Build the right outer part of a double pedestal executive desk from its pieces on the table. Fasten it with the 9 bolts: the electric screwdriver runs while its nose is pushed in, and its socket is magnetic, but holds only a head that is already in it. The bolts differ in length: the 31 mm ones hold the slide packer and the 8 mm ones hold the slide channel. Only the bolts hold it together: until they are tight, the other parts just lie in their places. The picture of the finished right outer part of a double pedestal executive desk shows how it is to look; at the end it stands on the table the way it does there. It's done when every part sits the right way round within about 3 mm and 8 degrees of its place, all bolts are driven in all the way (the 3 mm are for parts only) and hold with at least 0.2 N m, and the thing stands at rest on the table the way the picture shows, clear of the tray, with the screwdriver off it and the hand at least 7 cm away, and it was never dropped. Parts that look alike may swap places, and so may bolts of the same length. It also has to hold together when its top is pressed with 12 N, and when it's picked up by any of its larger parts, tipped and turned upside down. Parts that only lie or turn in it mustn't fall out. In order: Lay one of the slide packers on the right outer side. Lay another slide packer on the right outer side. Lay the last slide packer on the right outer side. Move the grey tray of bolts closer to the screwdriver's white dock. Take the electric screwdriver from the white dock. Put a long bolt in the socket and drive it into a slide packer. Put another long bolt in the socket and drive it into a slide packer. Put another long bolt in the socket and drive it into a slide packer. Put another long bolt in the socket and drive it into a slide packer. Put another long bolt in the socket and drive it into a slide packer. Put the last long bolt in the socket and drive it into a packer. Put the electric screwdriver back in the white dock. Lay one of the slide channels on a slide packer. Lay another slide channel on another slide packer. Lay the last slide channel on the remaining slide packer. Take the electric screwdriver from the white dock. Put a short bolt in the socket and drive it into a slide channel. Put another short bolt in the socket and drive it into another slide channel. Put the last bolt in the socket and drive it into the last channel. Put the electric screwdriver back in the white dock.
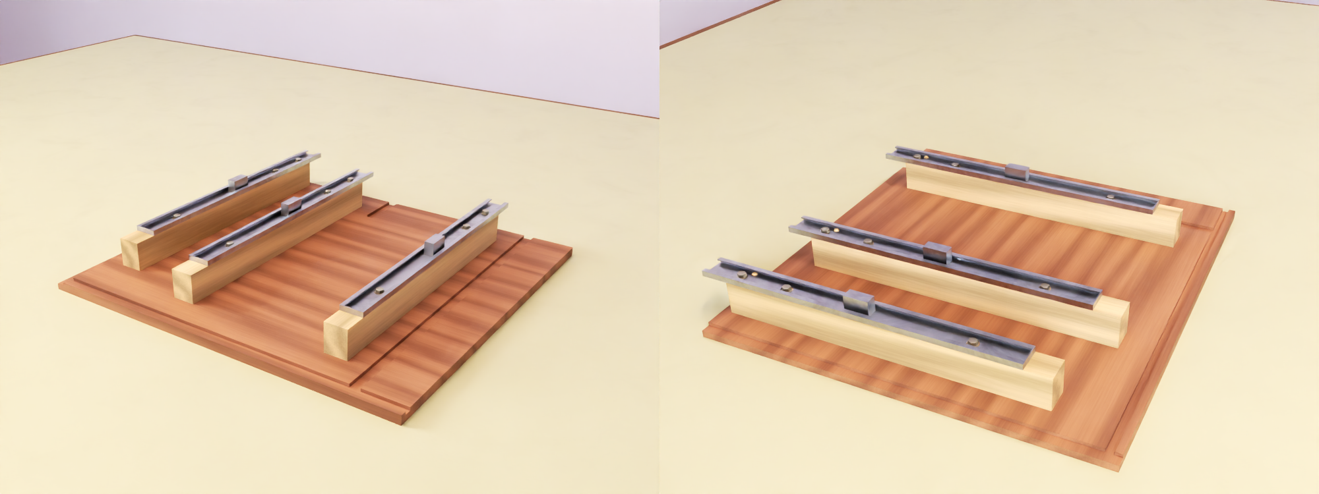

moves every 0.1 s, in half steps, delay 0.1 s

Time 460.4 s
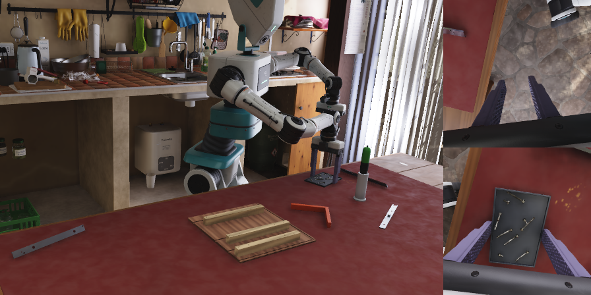C517 R618674724501600500574499433104e569607666 L633650794500600501414500552044e605561860

hold
hold
R500494500
R500484500
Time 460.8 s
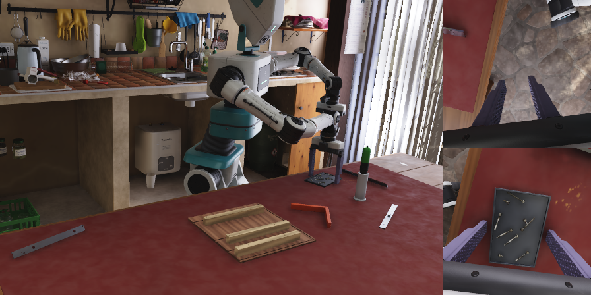C517 R618674724501600499574498433114e569607666 L633650794500600501414499552044e605562860

R498468499
R499452497
R503436493
R505422489499502502460
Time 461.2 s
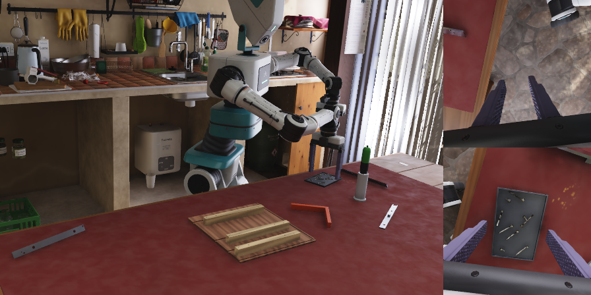C517 R618666724502600499574498433114e571602665 L633650794500600501414499552044e605562860

R510412483499504502460
R513410477500506500460e515432482
R514410474500508500500e513412475
R516408470502508501463e508408477
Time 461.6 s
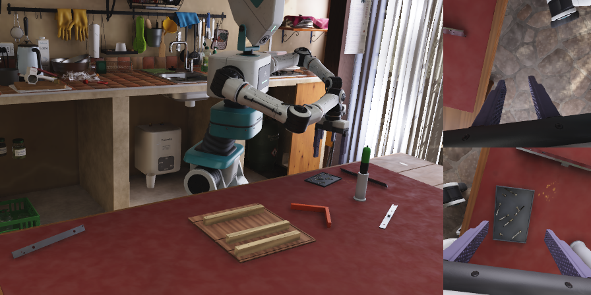C517 R620646720502600499572498430086e574588661 L633650794500600501414499552044e605562860

R518408466501508503500e501418483
R518408464499508502500e499420488
R520412461500510500500e496422489 Le499504502
R523416458500510500500e491424491
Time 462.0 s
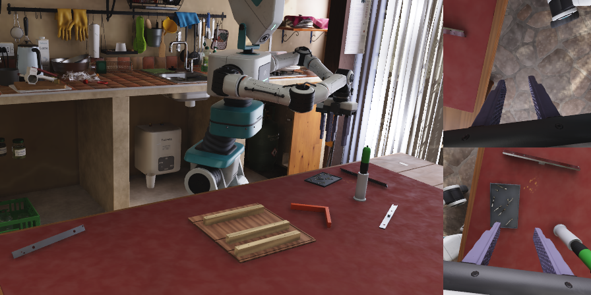C517 R624626712501600499567499426060e573570657 L633649794500600501414499552044e605561859

R526420452500512500500e489432495
R527424446500514500500e488434497
R530440439500516500500
R534456434500516500500
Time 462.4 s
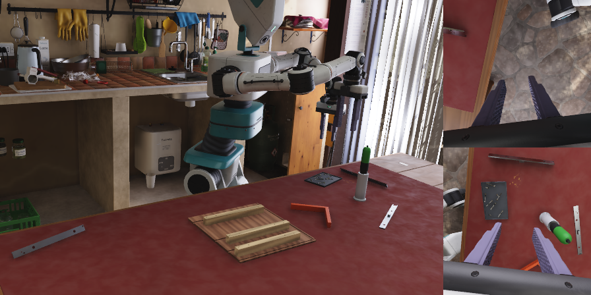C517 R630608701501600499559499419060e571557656 L633649794500600501414500552044e605561860

R538480431500516500500
R540504430498518499500
R536528435498518499500
R532548444498514499500
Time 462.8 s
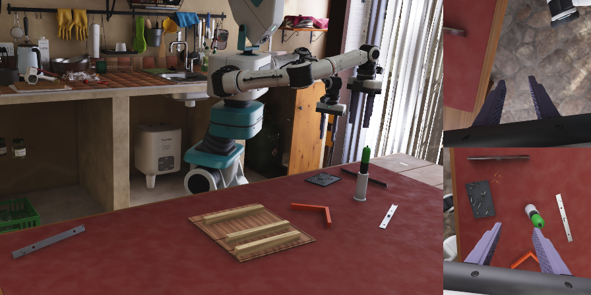C517 R638606686500600500548500412060e571557657 L633650794500600501414500552044e605562860

R525556454498512499500
R515556467500508500500
R509548480
R504542491498502499500
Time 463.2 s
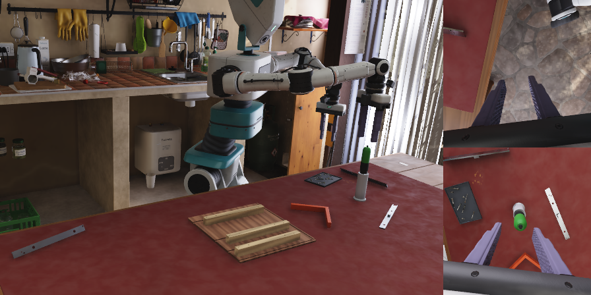C517 R642618677500600500541500409060e572562656 L633650794500600501414500552044e605562860

R501532498
R500526500
R500520500
R500516500
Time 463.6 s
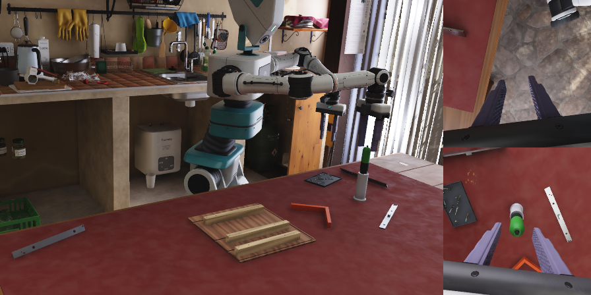C517 R643625676500600499541499409060e571565655 L633650794500600501414500552044e605562860

hold
R500502500
hold
hold
hold
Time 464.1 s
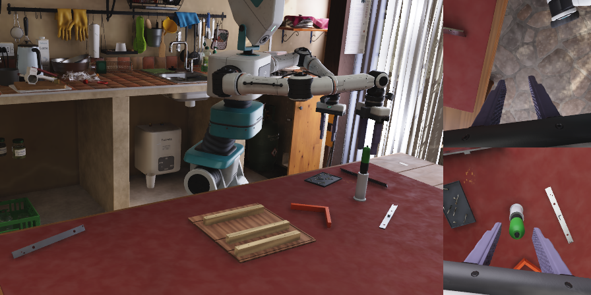C517 R643626676500600499541499409060e571566655 L633650794500600501414499552044e605562860

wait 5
R502502501
R502512501
R502526501
R500536500
R500542500
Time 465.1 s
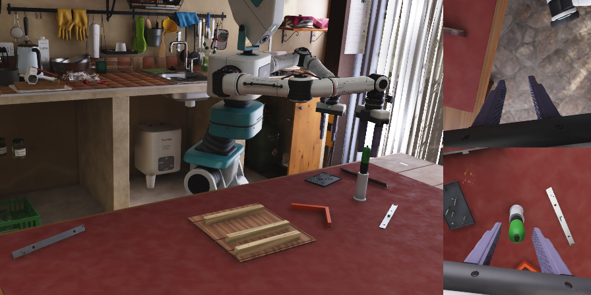C517 R643631676500600499541499409060e572568655 L633650794500600501414499552044e605562860

R502544501501500498500
R501542503
R500532500
R501522498
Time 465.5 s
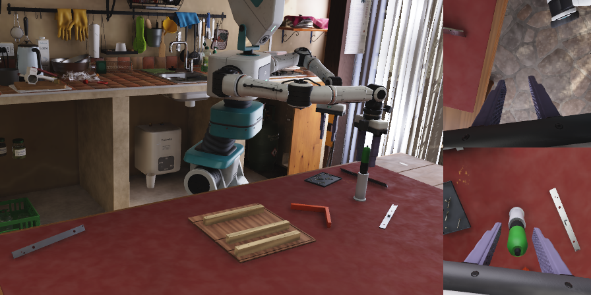C517 R643640676501600499541499409060e571573654 L633650794500600501414499552044e605562860

R501516498
R500512500
R500510500
R500508500
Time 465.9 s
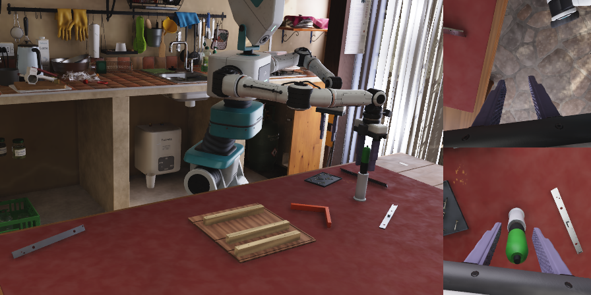C517 R643643676501600499541499409060e571574654 L633650794500600501414500552044e605562860

hold
R500502500
R500500500500500500460
R500500500500500500460
R500500500500500500460
hold
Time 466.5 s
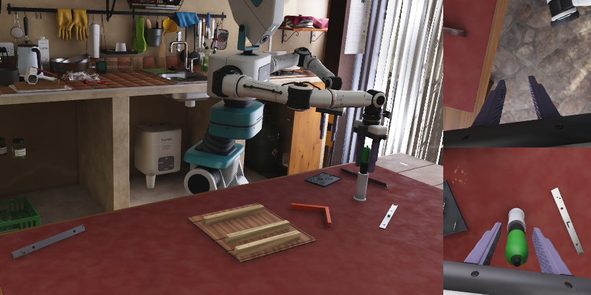C517 R643643676501600499541499409060e571574654 L633650794500600501414499552044e605562860

R500500500500500500460
R500500500500500500469
hold
hold
hold
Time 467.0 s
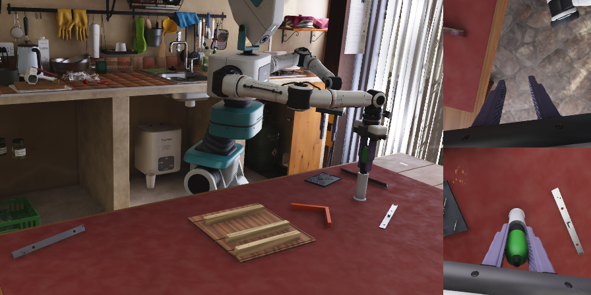C517 R643643676501600500541499409030e571574654 L633650794500600501414499552044e605562860

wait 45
L499500497500498500466
R500496500 L498502490500492500500
R500494500 L494504480500484500500
R500488500 L491506472500474500500
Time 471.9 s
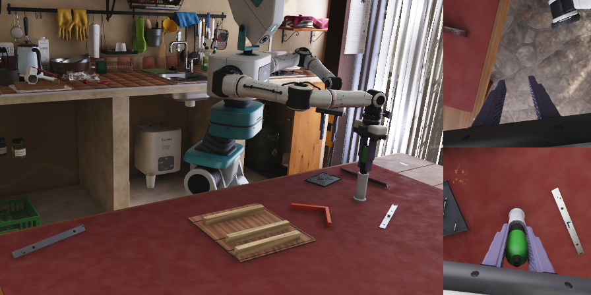C517 R643643676501600499541499409030e571574654 L632650791500600501411499546044e606561858

R499484502 L487506466500470500500
R497478501 L488506464500466500500
R498472499 L488506464500464500500
R500466500 L488506459500464500500
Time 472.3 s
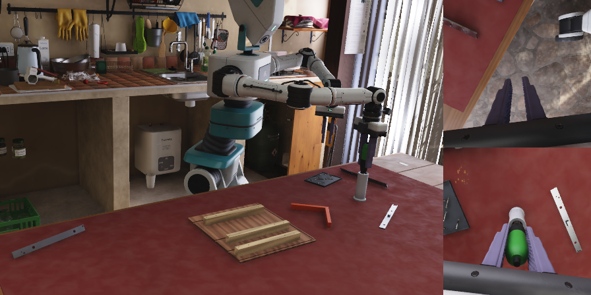C517 R643639676501600499541499409030e571572654 L630651784500600501402500522009e611561852

R500464500 L489506457500464500500e519492463
R500460500 L488506459500464500500
R500456500 L485506460500464500500
R499454502 L484506458498464499500
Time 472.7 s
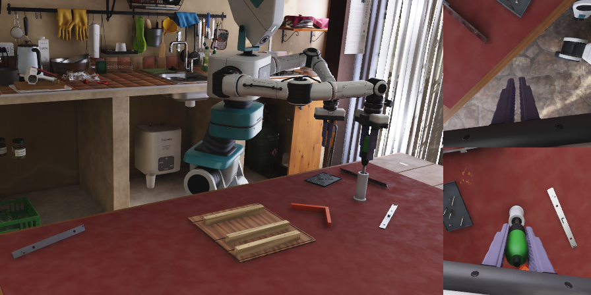C517 R643630676501600499541499409030e571568654 L627653774500600502400500494009e615560843

R500452500 L486508458500464500500
R500454500 L486508458500464500500
R499454502 L486508458500464500500
R497458501 L486508458500464500500
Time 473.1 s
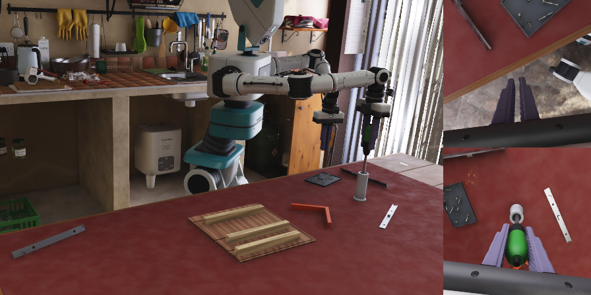C517 R643620676501600499541499409030e571564655 L624655765499600501406500467009e618561834

R500462500 L488508459500464500500
R499468502 L488506459498464499500e509496460
R499470502 L488506459498464499500
R499474502 L487506461500464500500
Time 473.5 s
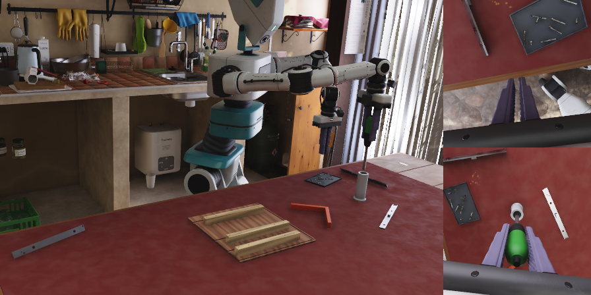C517 R643613676501600499541499409030e572559656 L621656755499600501418500442009e621561825

R500480500 L487508461500464500500
L490508460500464500500
L489506457500464500500
L489506457500464500500
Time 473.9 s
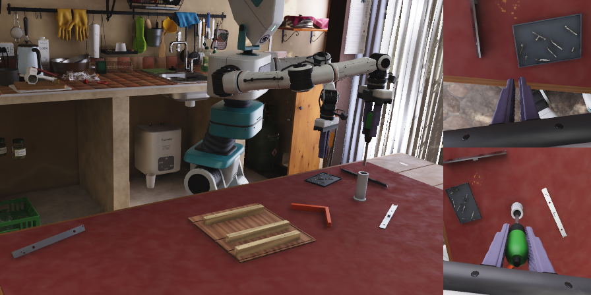C517 R643610677501600499540499409030e572558657 L618658746499600501438500422009e622562816

L489506457498464499500
L486506458498464499500
L486508458500464500500
L486508458500464500500
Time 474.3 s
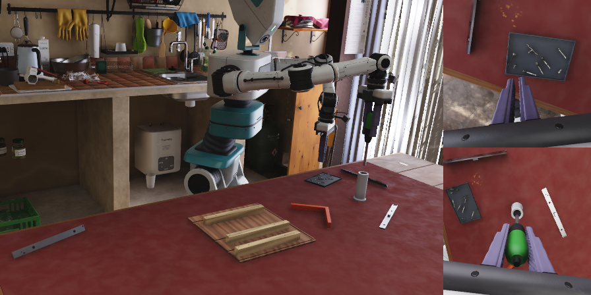C517 R643611677501600499541499409030e572558657 L616659737499600500462500408009e622564807

L487508461500464500500
R500498500 L487508461500464500500e495500458
L485508460500464500500
L487510461498466499500
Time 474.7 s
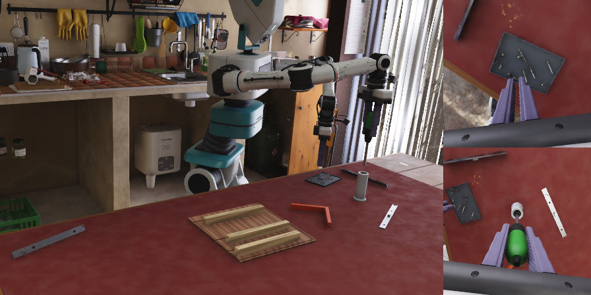C517 R643610676501600499541499409030e572558657 L613661728499600500489500401009e621565797

L490514465498470499500
L493518473500476500500
L494524480500482500500
L496526489500490500500
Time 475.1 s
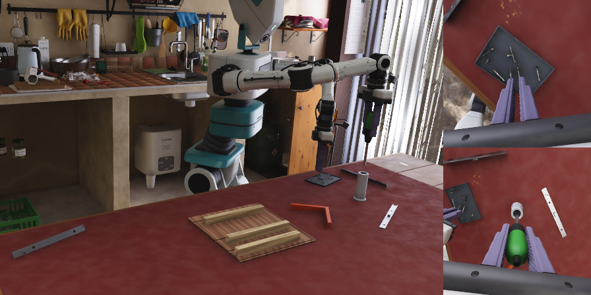C517 R643611676501600499540499409030e572558657 L611665721499600500508500400009e619568791

L500526496500496500500
L500522500
L500516500
L499510502
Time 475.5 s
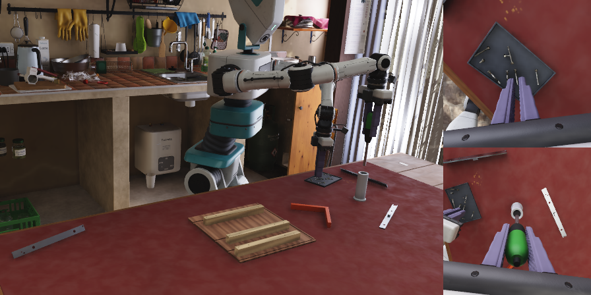C517 R643611676501600499541499409030e572558657 L611670721499600500510500401009e619571789

R502498501 L501506503
L502504501
hold
hold
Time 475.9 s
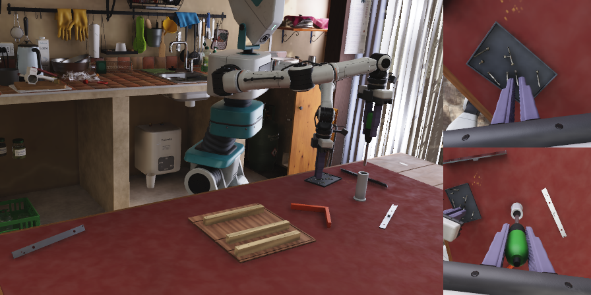C517 R643611677501600499541499409030e572558657 L611671721499600500510500401009e619572789

hold
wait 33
L503502499
L503506499
L502508501500498500500
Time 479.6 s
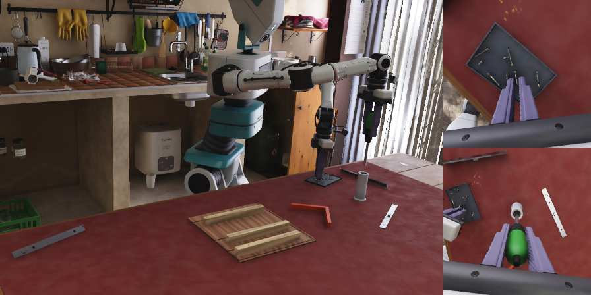C517 R643611676501600499541499409030e572558657 L611672721499600500510500401009e619572789

L502508501
L500508500
L500506500
L500506500
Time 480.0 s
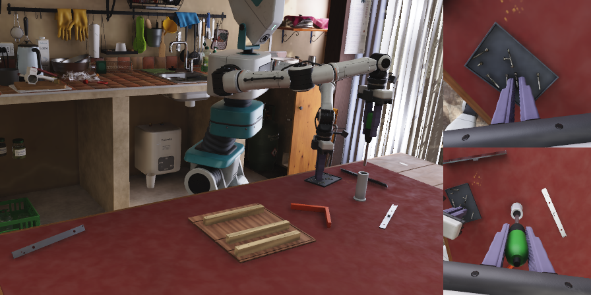C517 R643611676501600499541499409030e572558657 L611673721499600500511500401009e619573789

hold
L498502499
L498504499500500500497
hold
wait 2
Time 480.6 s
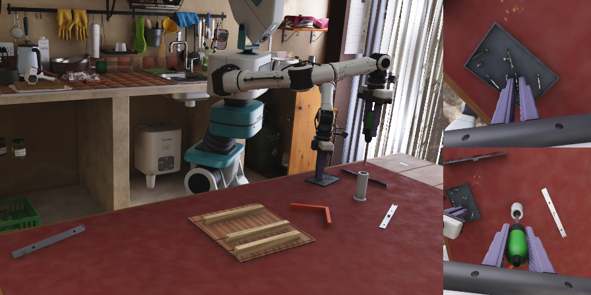C517 R643610677501600499541499409030e572558657 L611674721499600500511500401009e619573789

hold
L500504500500500500497
hold
hold
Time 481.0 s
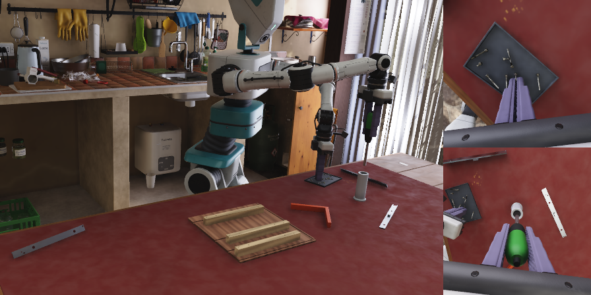C517 R643610677501600499541499409030e572558657 L611674721499600500511500401002e619573789

L500504500500500500507
hold
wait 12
L500502500
L500484500
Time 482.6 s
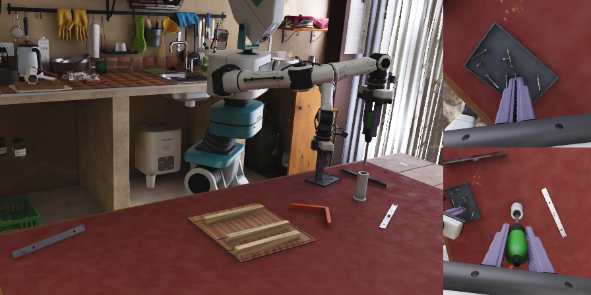C517 R643611677501600499541499409030e572558657 L611674721499600500511500401002e619573789

L500462500500502500500
L497448497497506501500
L496446494493510501500
L494456489488514503500
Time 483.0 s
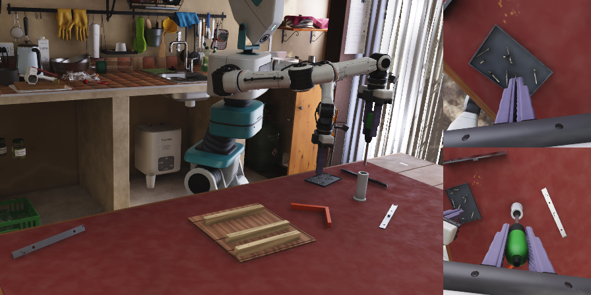C517 R643611676501600499541499409030e572558657 L611664720499600497507497400002e620568792

L490470482485520504500
L488484477480526504500
L487494476479528503500
L485498476477528503500
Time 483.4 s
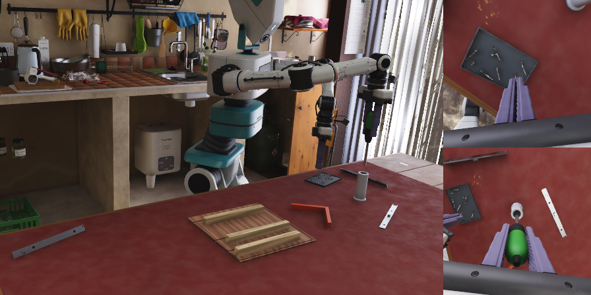C517 R643611676501600499540499409030e572558657 L609660716494599484489483402002e621568797

R498498499 L485500476478528501500
L485498476476528500500
L485496476474528499500
L487498476475526497500
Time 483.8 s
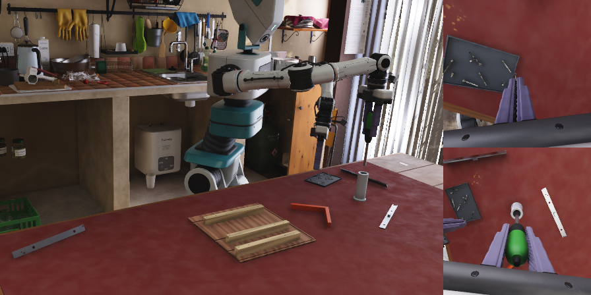C517 R643610676501600499540499409030e572558657 L605659710489594468468466411002e622572803

L485498476475526497500
L487496476474526495500
L487496476474526495500
L487496476475526493500
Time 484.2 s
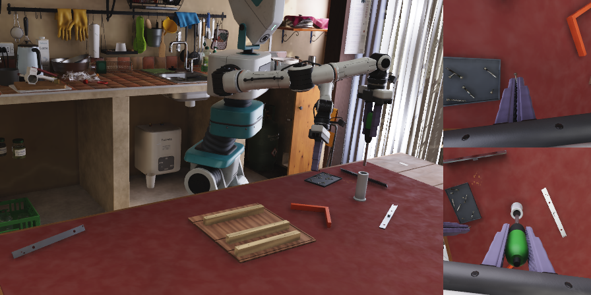C517 R643610676501600499540499409030e572558657 L602658705484587453450452428002e622578808

L487496476473524492500
R497498501 L485494476473522492500
R490498502500498500500 L484494477474522490500
R479496502500496500500 L486494478472522489500
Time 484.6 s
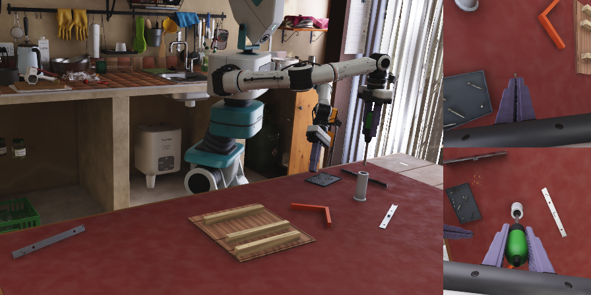C517 R642610677501600499541499409030e571558656 L599657700480577440435444449002e622583812

R472494503500494500500 L486494478472522489500e496524514
R463492503500492500500 L486496478473520488500
R455492502499490502500 L486496478472520485500
R446490502501488503500 L487492476472518485500
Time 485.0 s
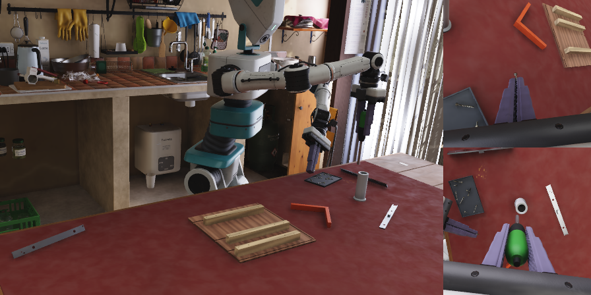C517 R634609677501600499546498411030e566558649 L595656695476565428423442473002e620589815

R437486502502486501500 L486492478471518487500
R432486500500486500500 L486494478470516484500
R432490500499486502500e454482461 L486494478471514482500
R431492502501486503500 L488494479471514482500
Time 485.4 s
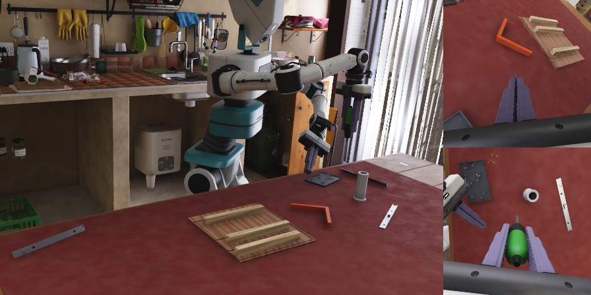C517 R620607677502600499556498417030e557557640 L592655690473552419414449496002e618598817

R428488503501486503500 L488494479471514482500
R427488502501486503500 L488494479469514481500
R428488503501486503500e453494472 L488492479469512481500
R431488502500484500500 L487492481469510481500
